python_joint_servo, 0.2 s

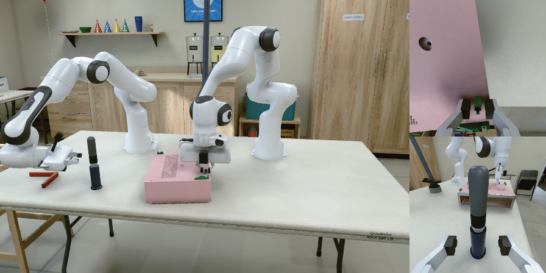R joints -20 51 -8 89 53 117 -153, 578 -426 138, -33 94 -9, 94 33 0, 59. L joints 25 22 1 125 -1 33 -151, 559 107 112, 0 1 -100, -2 100 1, 21. Camera 1748 316 617, -94 -17 -29, -17 99 -1
right.servo_j([-0.345, 0.882, -0.145, 1.560, 0.930, 2.033, -2.673])
right.gripper.move(0.059)
left.servo_j([0.445, 0.383, 0.023, 2.183, -0.021, 0.581, -2.633])
left.gripper.move(0.021)

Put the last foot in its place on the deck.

left.gripper.move(0.002)
